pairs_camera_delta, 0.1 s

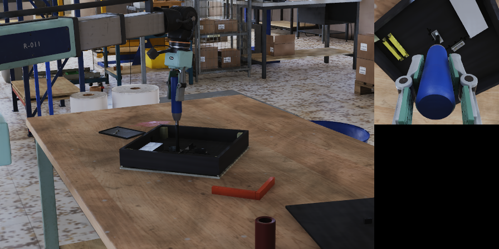R -34 -87 1856, -8 98 16, -61 -17 78, 31. Base. Camera 583, -2 -97 -25

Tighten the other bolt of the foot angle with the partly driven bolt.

position x=-3 y=+1 z=-6 grip=-10
